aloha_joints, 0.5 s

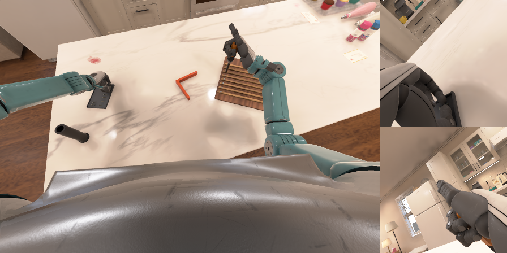R joints 28 12 3 81 107 -61 -15, 559 -135 221, -3 100 -8, 91 6 42, 0, tips 67 94 79, 22 37 62, 5 34 56. L joints 78 53 -105 74 32 -25 73, 610 392 0, 12 1 -99, -99 -9 -12, 0, tips 17 -36 106, 18 -57 108, 6 -44 73. Torso joints 280. Base. Head -4 68. Camera 136 -4 549, 37 -3 -93, -7 -100 0
[1.353, 0.927, -1.836, 1.299, 0.561, -0.442, 1.273, 0.00, 0.017, -0.036, 0.106, 0.018, -0.057, 0.108, 0.006, -0.044, 0.073, 0.492, 0.214, 0.053, 1.418, 1.862, -1.068, -0.266, 0.00, 0.067, 0.094, 0.079, 0.022, 0.037, 0.062, 0.005, 0.034, 0.056, 0.280, 0.000, 0.000, 0.000, -0.068, 1.186]

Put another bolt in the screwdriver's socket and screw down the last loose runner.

[1.341, 0.931, -1.828, 1.304, 0.546, -0.443, 1.282, 0.00, 0.017, -0.036, 0.107, 0.018, -0.058, 0.108, 0.006, -0.044, 0.074, 0.493, 0.216, 0.052, 1.420, 1.859, -1.067, -0.265, 0.00, 0.063, 0.096, 0.079, 0.023, 0.040, 0.059, 0.005, 0.039, 0.055, 0.280, 0.000, 0.000, 0.000, -0.067, 1.186]
